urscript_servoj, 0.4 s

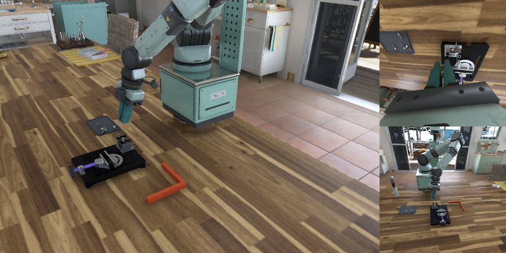R joints -71 57 -61 141 -81 -33 102, 335 30 132, 22 -17 -96, -13 97 -20, 11. Camera 705 935 613, -51 -71 -47, -81 58 1
servoj([-1.2362, 0.9944, -1.0712, 2.4592, -1.4068, -0.5752, 1.7752])
rq_move(226)

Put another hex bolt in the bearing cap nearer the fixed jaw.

servoj([-1.2651, 1.0125, -0.9976, 2.4970, -1.0593, -0.6388, 1.8852])
rq_move(255)
